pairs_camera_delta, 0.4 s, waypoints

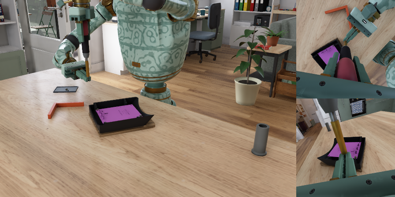R -259 -86 1261, 67 47 -57, -73 26 -64, 3. L -256 -244 1192, 0 93 37, 37 -34 86, 34. Base. Camera 1284, 0 -93 -37

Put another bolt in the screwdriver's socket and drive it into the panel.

R: position x=+1 y=+1 z=+0 rotation rx=-0.1 ry=+0.0 rz=+0.0 grip=+15 | L: position x=+0 y=+0 z=+0 rotation rx=+0.3 ry=+0.0 rz=+0.1 grip=-10
